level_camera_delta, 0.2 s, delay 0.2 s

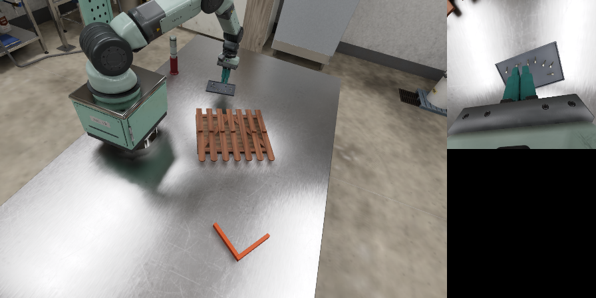R 92 708 1072, -6 98 -19, -96 0 29, 6. Camera 773, 9 75 65, 99 -12 0

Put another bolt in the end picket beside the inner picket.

R536486461473478506494
